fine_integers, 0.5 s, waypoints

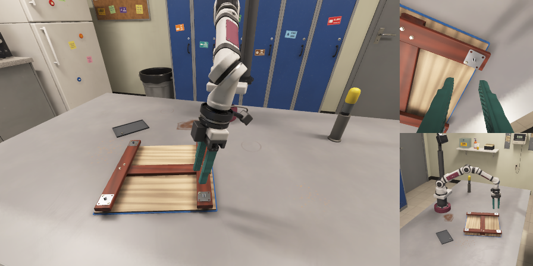R 543 55 111, 13 -20 -97, 82 57 -1, 36. Camera 867 158 434, -81 -26 -52, -29 96 -2
54320,5472,11121,13495,26001,-1789,3598

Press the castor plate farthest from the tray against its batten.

54105,5231,10118,21295,20954,-545,3598
